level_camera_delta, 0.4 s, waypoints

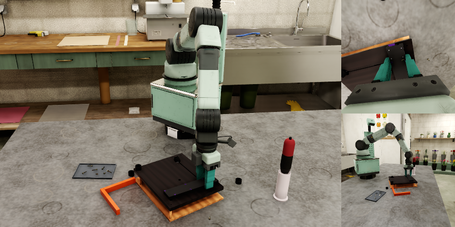R 114 647 913, 0 100 0, 45 0 -89, 40. Camera 712, 0 40 92, 100 0 0

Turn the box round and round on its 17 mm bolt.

R497500497500465500490
